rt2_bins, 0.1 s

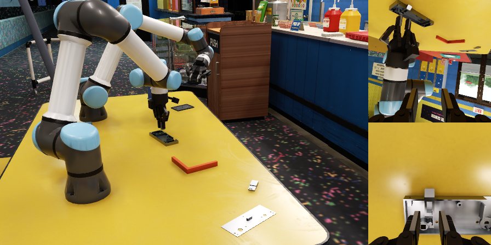R 382 44 60, 0 0 -100, 33 -95 0, 24. L 584 199 233, -45 -84 -30, 89 -43 -13, 30. Camera 168 -1568 618, 19 93 -32, 98 -21 -3

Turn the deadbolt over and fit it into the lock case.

0 128 128 128 128 128 128 184 128 128 128 128 128 128 166
